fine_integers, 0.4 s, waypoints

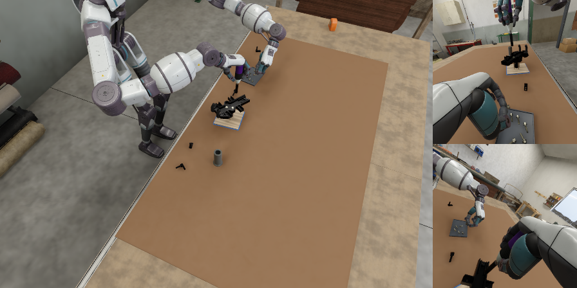R 704 -96 1036, 15 14 -98, 66 72 20, 25, tips 22 38 152, 33 83 153, 9 83 153. L 714 213 830, -35 -20 -91, -39 92 -4, 0, tips 25 -50 132, 29 -67 135, 9 -56 79. Base. Camera 1089 -1178 2033, -25 54 -80, 91 42 0
70361,-9578,103562,11072,28349,2869,2496,2183,3756,15191,3321,8266,15336,903,8317,15327,71448,21250,83001,5389,-26864,1742,0,2528,-4962,13236,2865,-6739,13470,902,-5567,7871,0,0,0

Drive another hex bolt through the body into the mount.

71321,-4598,108140,11242,28656,2595,990,2349,6052,14395,3112,7226,15063,940,7186,14934,70891,14945,87634,9749,-23250,3629,38,2686,-5657,12915,2953,-5993,13046,903,-5539,7896,-8,3,-1
